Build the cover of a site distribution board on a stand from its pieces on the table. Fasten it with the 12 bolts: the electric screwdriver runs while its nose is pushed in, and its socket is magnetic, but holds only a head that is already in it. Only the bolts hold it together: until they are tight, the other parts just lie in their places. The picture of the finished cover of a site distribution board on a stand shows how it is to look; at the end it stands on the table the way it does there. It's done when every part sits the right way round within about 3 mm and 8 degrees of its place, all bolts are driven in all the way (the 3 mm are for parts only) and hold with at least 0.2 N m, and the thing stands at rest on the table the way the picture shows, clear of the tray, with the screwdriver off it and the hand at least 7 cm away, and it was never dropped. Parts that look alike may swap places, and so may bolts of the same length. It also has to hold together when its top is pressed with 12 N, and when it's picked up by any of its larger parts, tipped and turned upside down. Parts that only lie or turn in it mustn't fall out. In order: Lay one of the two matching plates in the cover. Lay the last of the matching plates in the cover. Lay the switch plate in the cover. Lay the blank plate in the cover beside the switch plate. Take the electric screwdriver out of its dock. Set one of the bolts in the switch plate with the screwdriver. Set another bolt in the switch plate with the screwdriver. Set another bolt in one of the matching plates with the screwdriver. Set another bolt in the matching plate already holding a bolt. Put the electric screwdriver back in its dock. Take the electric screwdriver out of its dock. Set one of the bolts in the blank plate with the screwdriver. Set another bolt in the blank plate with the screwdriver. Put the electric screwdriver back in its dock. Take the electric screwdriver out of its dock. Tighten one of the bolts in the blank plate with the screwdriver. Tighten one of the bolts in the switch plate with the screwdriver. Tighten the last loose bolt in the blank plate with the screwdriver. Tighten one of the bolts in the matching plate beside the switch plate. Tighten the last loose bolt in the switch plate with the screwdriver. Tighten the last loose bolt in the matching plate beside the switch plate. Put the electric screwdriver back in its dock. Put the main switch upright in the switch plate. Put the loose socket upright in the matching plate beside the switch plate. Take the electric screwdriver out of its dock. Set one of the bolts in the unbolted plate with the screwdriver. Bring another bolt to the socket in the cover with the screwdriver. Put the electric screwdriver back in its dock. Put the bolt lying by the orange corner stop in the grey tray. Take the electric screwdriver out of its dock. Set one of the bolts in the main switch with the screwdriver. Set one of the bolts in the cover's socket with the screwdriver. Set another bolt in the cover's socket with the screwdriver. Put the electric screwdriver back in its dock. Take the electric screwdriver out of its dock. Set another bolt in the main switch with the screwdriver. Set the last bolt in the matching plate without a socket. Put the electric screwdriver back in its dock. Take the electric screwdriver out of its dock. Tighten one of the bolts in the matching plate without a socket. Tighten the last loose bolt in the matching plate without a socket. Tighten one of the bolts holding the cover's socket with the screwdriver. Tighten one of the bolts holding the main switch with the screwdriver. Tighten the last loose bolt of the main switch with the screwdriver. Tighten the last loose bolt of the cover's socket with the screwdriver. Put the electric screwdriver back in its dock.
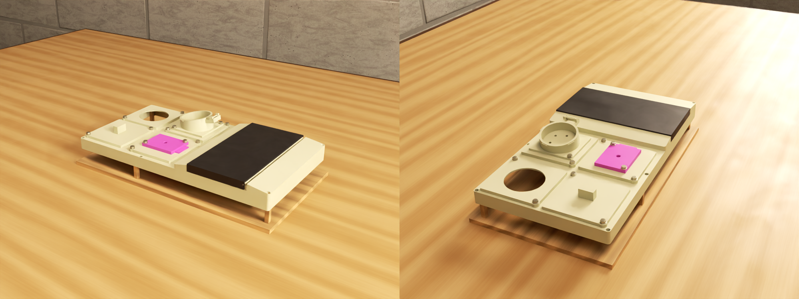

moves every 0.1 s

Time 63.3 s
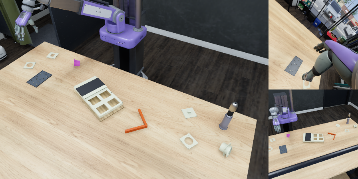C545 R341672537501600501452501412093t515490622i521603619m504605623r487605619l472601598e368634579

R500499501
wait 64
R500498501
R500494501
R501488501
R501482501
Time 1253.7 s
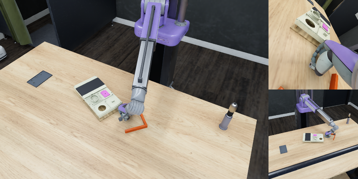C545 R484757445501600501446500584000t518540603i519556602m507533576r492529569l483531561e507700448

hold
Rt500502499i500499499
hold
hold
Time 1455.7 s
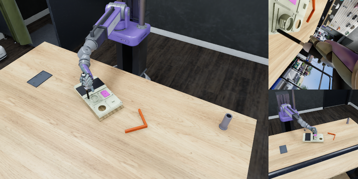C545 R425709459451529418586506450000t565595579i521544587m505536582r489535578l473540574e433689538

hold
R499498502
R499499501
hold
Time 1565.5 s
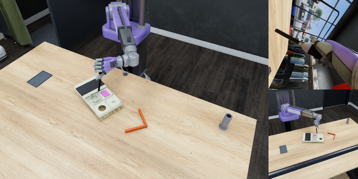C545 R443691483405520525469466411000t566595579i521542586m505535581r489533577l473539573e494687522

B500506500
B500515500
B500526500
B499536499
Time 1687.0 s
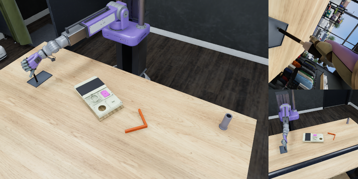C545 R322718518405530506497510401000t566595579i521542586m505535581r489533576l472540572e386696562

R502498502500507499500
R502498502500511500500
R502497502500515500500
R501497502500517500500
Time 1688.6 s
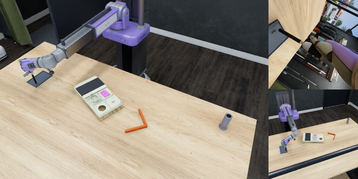C545 R327716522446530579419510442000t566595579i521542586m505535581r489533576l472540572e388695522

R504499500500517500500r500499496
R504499501500517500500
R503499501500515499500
R502499501499511499500
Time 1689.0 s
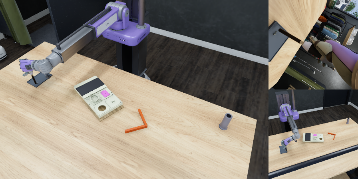C545 R330717523466529589408510462000t566595579i521542586m505535581r489533576l472540572e384695512

R501499501499507500500
R500498501500503500500
hold
hold
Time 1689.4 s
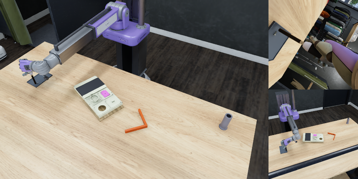C545 R330717523472529591406510468000t566595579i521542586m505535581r489533576l472540572e382695509

R500499501499500500500
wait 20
R501499503
R501500506
R501501509
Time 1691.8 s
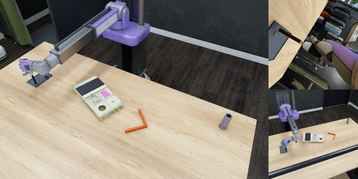C545 R330717524472530591406510468000t566595579i521542586m505535581r489533576l472540572e382695510

R502502512
R502502512
R502502510
R502502506
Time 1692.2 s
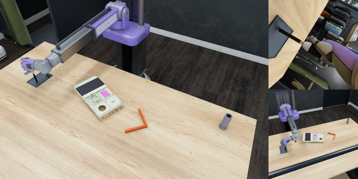C545 R331718528472530591406510468000t566595579i521542586m505535581r489533576l472540572e383696515

R501502503
R500501501
R500500501
R500500501
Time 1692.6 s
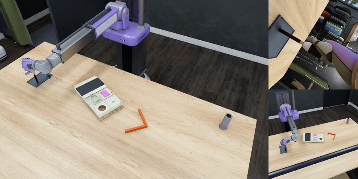C545 R331719529472529591406510468000t566595579i521542586m505535581r489533576l472540572e384697515

hold
hold
hold
hold
R500499501
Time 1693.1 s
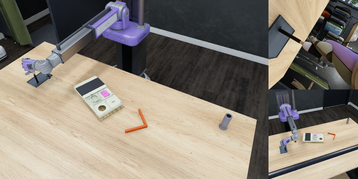C545 R331720529472529591406510468000t566595579i521542586m505535581r489533576l472540572e383697515

hold
hold
hold
R500499501
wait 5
R499499499500495500500
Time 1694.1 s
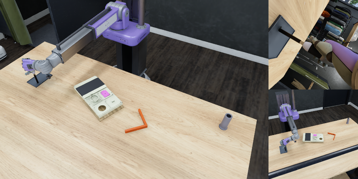C545 R331720529472530591406510468000t566595579i521542586m505535581r489533576l472540572e383697515

R498499497500489500500
R497499496499485500500r500499496
R496499495499484500500
R496499495500484500500
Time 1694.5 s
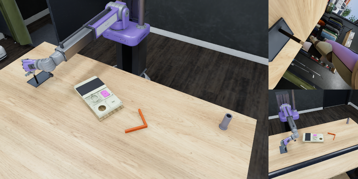C545 R329720526455530584414510451000t566595579i521542586m505535581r489532576l472540572e387697521

R496500495500484500500
R497500494499484500500r500499495
R497499493499484500500
R498499493500484500500
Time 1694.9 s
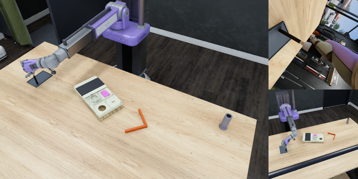C545 R327720523437530572427510432000t566595579i521542586m505535581r489532576l472540572e390697528

R498500494500484500500
R499500495499489500500
R500499496499495500500
R500499496
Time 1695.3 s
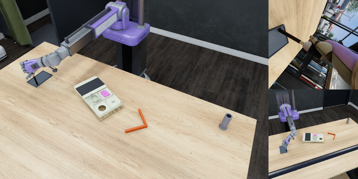C545 R326720520427530561439510421000t566595579i521542586m505535581r489532576l472540572e392697533

R500499496
R500499496
R500499497l501499498
R500499498
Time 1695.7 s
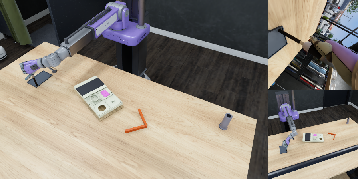C545 R326720518426530561439510421000t566595579i521542586m505535581r489532576l472540572e391697532

hold
R501498500
R502497500
R502495500
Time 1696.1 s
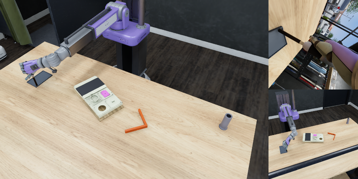C545 R326720517426530561439510421000t566595579i521542586m505535581r489532576l473540572e392697531

R501493501
R500494503498501499500
R499496506496503498500i500498496
R498498511494505497500
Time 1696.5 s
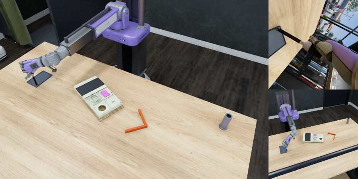C545 R326718518428532561438508422000t566595579i521542586m505535581r489532576l473540572e391695532

R498500515491508496500
R498501518489510495500
R498502519488511495500i500498495
R498504518488510495500
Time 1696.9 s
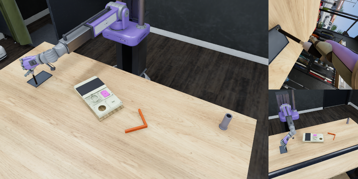C545 R326720525439545565428502430000t566595579i521542585m505535581r489532576l473540572e389693535

R499505518488510495500
R500505518487511495500
R501506518487511495500
R502508518488510494500
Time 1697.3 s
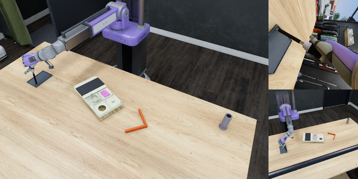C545 R326723532452561563418495443000t566595579i521542585m505535581r489532576l473540572e386691540

R503509518488511494500
R504509517488511495500
R505509515488510495500
R506509514488510495500
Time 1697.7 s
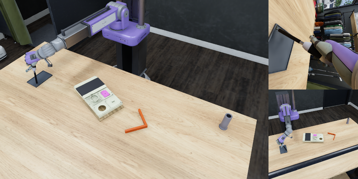C545 R328728539466575558410493457000t566595579i521542585m505535581r489532576l473540572e384690546

R506510514488511495500
R507512513488511494500
R508512512488510494500
R508512511488510495500
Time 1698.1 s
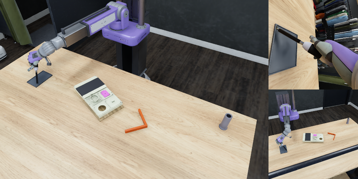C545 R332734544481586548404494473000t566595579i521542585m505535581r489532576l473540572e383691551

R508512512487511495500
R509513510487511495500
R510513508488511494500
R510514507488510494500
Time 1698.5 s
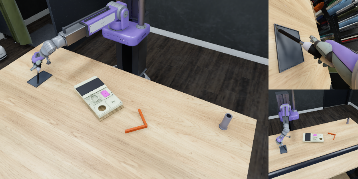C545 R336741547494594534401497489000t566595579i521542585m505535581r489532576l473540572e382693557

R510514507488510495500
R508511505491508496500
R506507503494505497500
R503503502
